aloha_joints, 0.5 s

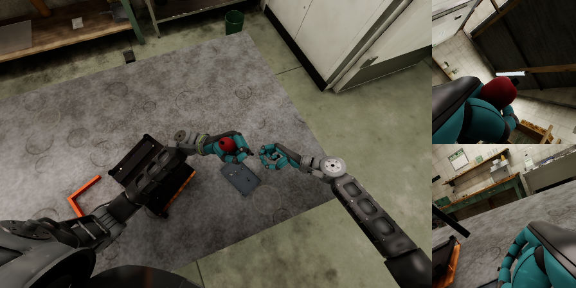R joints 41 46 -70 90 133 -43 -24, 442 -55 95, -53 67 -52, 76 65 6, 0, tips 18 41 106, 19 54 108, 6 45 63, -10 44 56. L joints -4 13 -17 113 125 -63 -16, 339 -2 315, -55 -81 20, -77 39 -51, 0, tips 35 -62 103, 20 -36 70, 6 -35 69, -9 -31 64. Torso joints 359. Base. Camera 211 22 737, 33 14 -93, 40 -92 0
[-0.078, 0.226, -0.302, 1.971, 2.190, -1.098, -0.278, 0.00, 0.035, -0.062, 0.103, 0.020, -0.036, 0.070, 0.006, -0.035, 0.069, -0.009, -0.031, 0.064, 0.722, 0.807, -1.223, 1.565, 2.313, -0.751, -0.420, 0.00, 0.018, 0.041, 0.106, 0.019, 0.054, 0.108, 0.006, 0.045, 0.063, -0.010, 0.044, 0.056, 0.359, 0.000, 0.000, 0.000]

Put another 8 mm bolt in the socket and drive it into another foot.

[-0.048, 0.215, -0.390, 1.885, 2.218, -1.080, -0.403, 0.00, 0.035, -0.064, 0.103, 0.021, -0.046, 0.055, 0.006, -0.043, 0.058, -0.010, -0.042, 0.054, 0.637, 0.773, -1.144, 1.501, 2.487, -0.820, -0.478, 0.00, 0.019, 0.047, 0.103, 0.020, 0.049, 0.105, 0.006, 0.045, 0.063, -0.010, 0.044, 0.056, 0.359, 0.000, 0.000, 0.000]
